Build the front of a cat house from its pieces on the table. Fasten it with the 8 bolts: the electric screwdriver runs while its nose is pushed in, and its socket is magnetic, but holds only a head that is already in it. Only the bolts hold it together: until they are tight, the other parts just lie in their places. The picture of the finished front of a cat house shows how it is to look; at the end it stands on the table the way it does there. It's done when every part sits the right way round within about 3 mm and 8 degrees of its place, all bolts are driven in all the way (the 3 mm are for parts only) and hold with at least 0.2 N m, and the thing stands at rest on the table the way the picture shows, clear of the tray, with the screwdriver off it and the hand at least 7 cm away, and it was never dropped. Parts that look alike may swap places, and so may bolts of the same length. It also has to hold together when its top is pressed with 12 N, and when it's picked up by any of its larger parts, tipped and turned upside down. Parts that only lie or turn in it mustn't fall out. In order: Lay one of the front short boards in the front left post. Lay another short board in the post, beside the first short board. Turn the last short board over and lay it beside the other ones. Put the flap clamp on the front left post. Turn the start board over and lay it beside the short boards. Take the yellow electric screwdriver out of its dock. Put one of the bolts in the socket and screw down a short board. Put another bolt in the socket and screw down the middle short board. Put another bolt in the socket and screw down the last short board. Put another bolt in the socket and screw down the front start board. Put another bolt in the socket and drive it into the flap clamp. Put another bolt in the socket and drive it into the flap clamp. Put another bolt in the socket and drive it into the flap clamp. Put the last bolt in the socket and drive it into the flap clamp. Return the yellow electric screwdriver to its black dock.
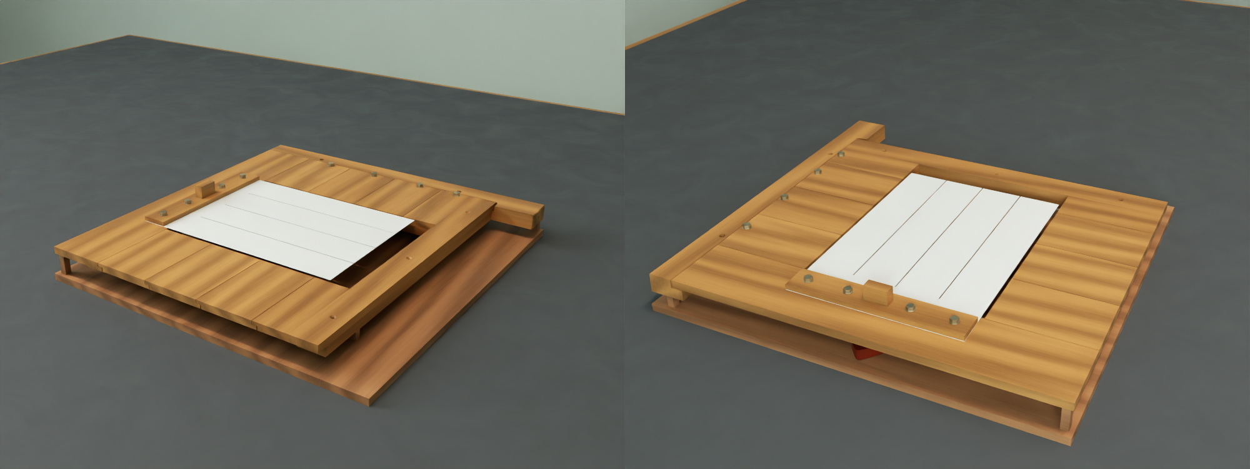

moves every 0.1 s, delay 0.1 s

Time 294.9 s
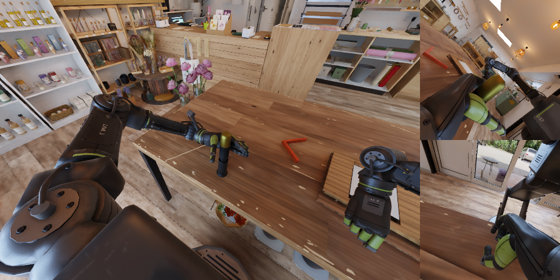C546 R611618273528594479436502423019t517523607i517570608m506544574r490540566l479539559e622549237 L516591323524493403404514475096t515512623i521399626m504394625r488393622l472395602e427558335 E531545

L501498493
L501499496
hold
hold
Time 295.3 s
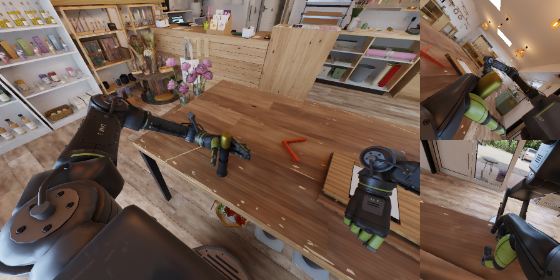C546 R611618273528594479436502423019t517523607i517570608m506544574r490540566l479539559e622549237 L517590320524494403404514475096t515512623i521399626m504394625r488393622l472395602e426558335 E531545

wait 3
Lt501498501i500501500m500501500
Lt506482504i500530500m500516499r500507501l500501501
Lt513461502i500557479m501552484r500535498l501518507
Lt514441490i500556448m501562458r502568467l505553500
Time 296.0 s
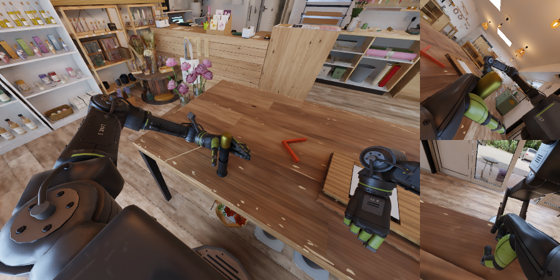C546 R611618273528594479436502423019t517523607i517570608m506544574r490540566l479539559e622549237 L517590320524494403404514475090t517508625i521407628m504398625r488395622l472396602e426558335 E531545

Lt512443478i499524442m501544446r502558441l507566471
Lt507465481i500501462m500514459r502529446l505544447
Lt503484488i500495484m500502480r501502470l500515456
L500499500t500490490i500497488m500499486r500498483l499498481
